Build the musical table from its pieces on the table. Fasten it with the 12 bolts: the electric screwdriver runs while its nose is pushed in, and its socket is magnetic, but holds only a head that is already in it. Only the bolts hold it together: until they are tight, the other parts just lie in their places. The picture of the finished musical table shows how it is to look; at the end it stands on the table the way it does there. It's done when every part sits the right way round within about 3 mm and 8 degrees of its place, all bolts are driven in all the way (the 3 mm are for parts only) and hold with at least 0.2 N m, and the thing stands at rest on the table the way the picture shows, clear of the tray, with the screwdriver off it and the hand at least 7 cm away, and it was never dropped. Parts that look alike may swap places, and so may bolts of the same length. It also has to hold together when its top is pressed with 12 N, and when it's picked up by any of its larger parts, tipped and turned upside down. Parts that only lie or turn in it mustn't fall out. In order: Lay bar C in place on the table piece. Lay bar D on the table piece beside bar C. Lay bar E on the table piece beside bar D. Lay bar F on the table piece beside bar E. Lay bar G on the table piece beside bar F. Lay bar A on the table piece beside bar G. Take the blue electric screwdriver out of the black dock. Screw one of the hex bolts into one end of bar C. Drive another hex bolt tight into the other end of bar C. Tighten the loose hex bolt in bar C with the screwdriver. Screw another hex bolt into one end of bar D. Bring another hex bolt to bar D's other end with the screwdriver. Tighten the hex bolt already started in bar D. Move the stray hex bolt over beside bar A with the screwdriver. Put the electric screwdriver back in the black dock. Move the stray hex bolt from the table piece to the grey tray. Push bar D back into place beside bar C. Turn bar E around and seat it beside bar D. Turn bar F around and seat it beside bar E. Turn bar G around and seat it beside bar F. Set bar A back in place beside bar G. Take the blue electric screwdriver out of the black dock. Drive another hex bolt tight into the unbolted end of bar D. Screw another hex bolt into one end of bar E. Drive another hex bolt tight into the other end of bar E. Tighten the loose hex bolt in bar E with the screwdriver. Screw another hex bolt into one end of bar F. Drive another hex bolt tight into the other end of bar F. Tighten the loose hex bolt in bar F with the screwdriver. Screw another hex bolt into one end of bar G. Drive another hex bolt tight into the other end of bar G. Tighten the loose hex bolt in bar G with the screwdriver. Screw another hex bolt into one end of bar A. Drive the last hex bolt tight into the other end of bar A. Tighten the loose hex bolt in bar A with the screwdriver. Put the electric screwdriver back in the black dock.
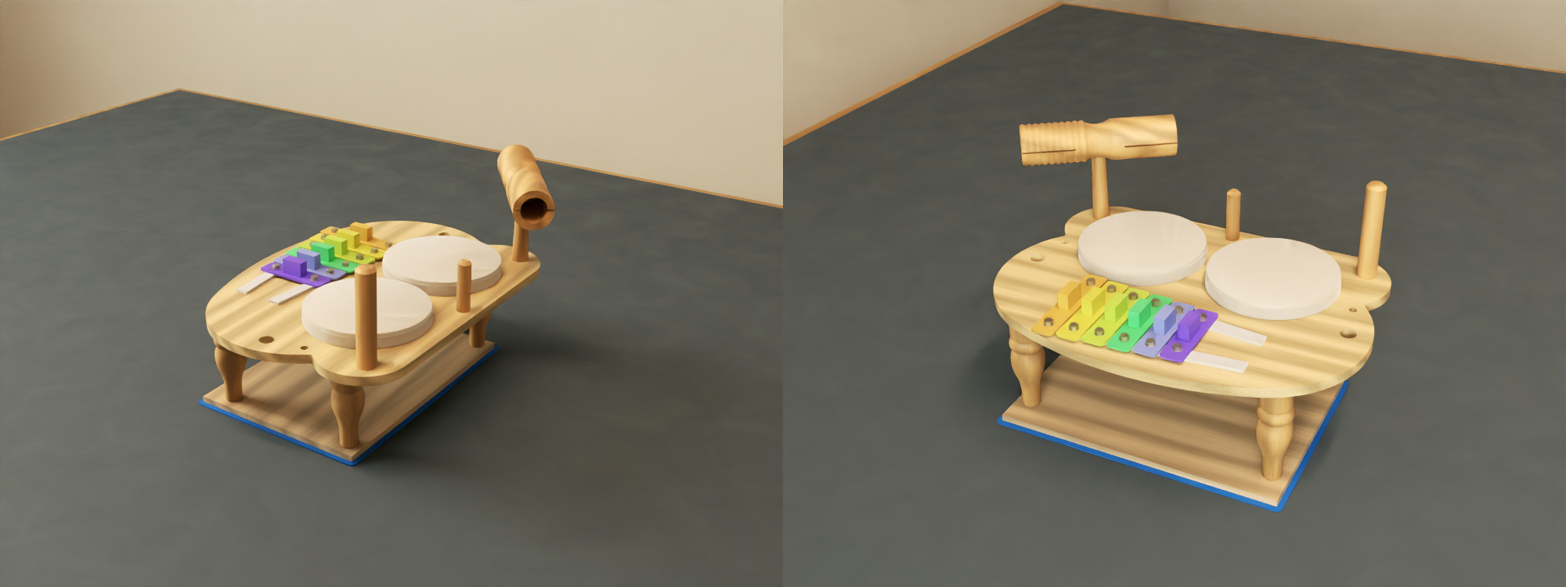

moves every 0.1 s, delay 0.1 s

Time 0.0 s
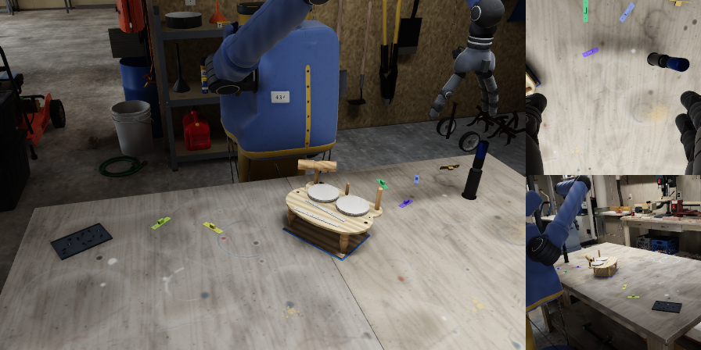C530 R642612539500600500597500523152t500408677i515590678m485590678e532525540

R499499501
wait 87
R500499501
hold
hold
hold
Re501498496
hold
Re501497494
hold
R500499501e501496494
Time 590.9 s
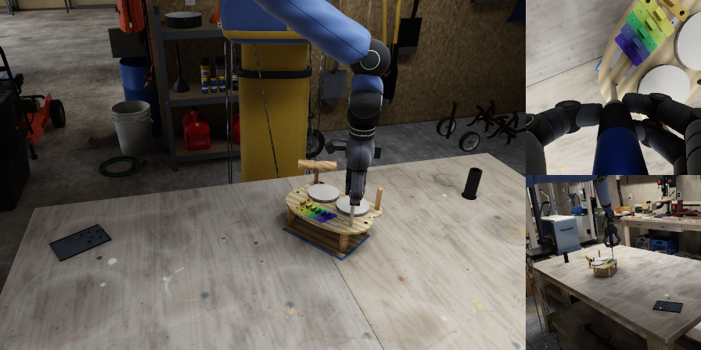C530 R559652485502600503511497599015t500480658i515518660m485515659e476510533

R502498501499476500500e506506502
R502501501499475500500
R502500501500478500500e506506501
R501499502500484500500
R500499501500490500500e502505500
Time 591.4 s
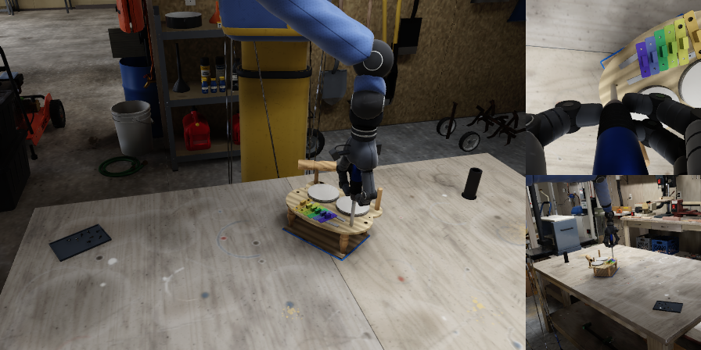C530 R559652485501600503472497596015t500480658i515518660m485515659e478511533

R500498500500493500500
R500500502500495500500
hold
hold
hold
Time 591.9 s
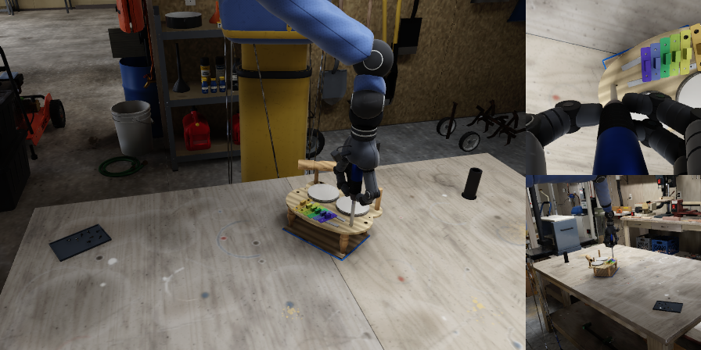C530 R559652485501600503462497592015t500480658i515518660m485515659e477511533

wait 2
R500499501
R501498501
R501497501
R500496501
R500493502
R501489502
R504486502
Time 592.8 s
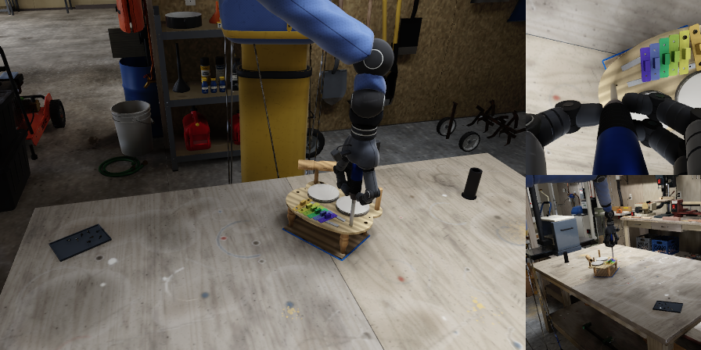C530 R559651485501600503462497593015t500479658i515518660m485515659e477510533

R510485504
R512487505
R507493504
hold
hold
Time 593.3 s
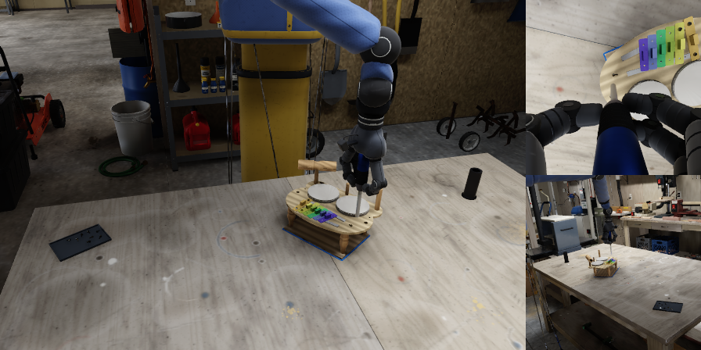C530 R563645486501600503462497593015t500479658i515518660m485515659e479507533

hold
hold
hold
hold
hold
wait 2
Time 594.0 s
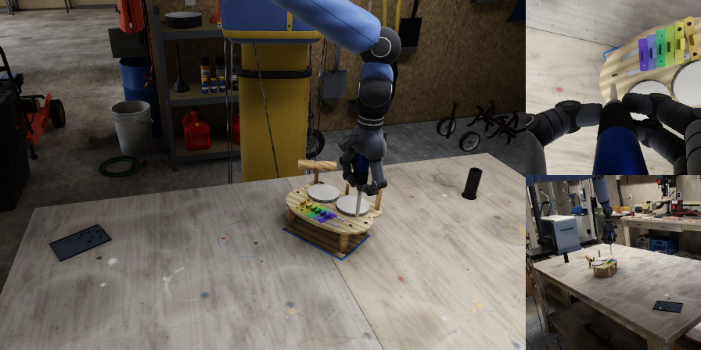C530 R563645486501600503462497593015t500479658i515518660m485515659e479507533

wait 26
R499498502500502500500
R495498504500508500500
R492498506500514500500
R491498507500519500500
R492498508500523501500
